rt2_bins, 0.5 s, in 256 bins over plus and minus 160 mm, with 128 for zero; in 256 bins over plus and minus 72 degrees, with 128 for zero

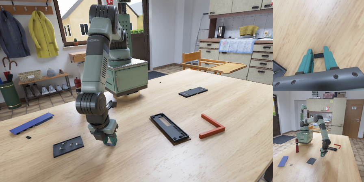R 397 -317 779, -22 26 -94, 77 64 0, 30. Camera 888 -491 1195, -78 50 -37, 56 82 -6

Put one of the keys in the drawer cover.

0 129 130 144 128 128 131 187
